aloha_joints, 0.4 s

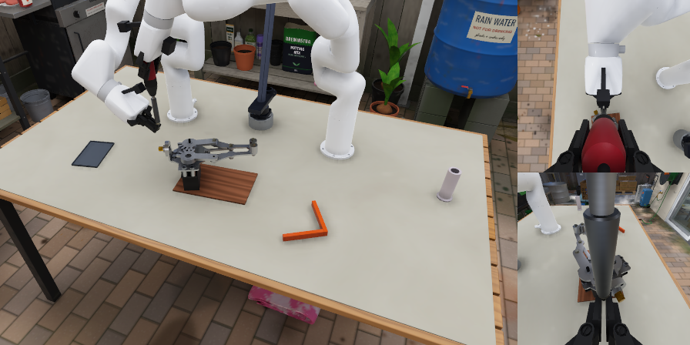R joints -1 -7 -9 143 59 73 -134, 419 -206 198, 0 85 -53, 100 0 0, 5. L joints 25 18 33 76 3 70 144, 418 -179 391, 0 -37 -93, -100 0 0, 37. Camera 1285 499 881, -72 -28 -64, -37 93 0
[0.428, 0.317, 0.569, 1.334, 0.052, 1.224, 2.509, 0.42, -0.023, -0.128, -0.158, 2.495, 1.032, 1.279, -2.336, 0.05]

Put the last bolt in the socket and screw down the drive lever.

[0.424, 0.306, 0.567, 1.363, 0.057, 1.203, 2.512, 0.31, -0.023, -0.130, -0.159, 2.493, 1.032, 1.284, -2.337, 0.00]
